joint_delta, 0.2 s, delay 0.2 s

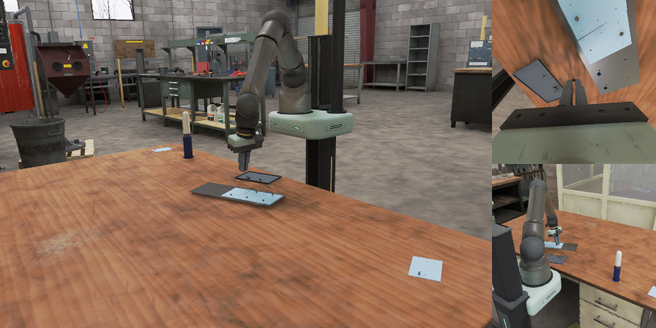R joints -35 53 -5 88 -8 49 -48, 525 255 834, -5 -24 -97, 100 -7 -3, 5. Torso joints 557. Base. Camera 1322 1353 1209, -57 -78 -26, -80 60 -3

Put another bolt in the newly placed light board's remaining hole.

R595497610499440438223499
